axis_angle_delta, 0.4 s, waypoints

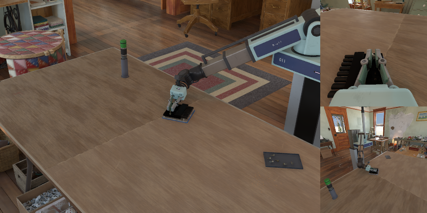R 644 -332 49, 86 44 -26, 46 -89 2, 8. Base. Camera 1782 924 1040, -56 -66 -50, -76 65 -1

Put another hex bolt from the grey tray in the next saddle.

position: 0.0 0.0 -0.3; gripper: 0.7
base: 0.0 -0.1 0.0
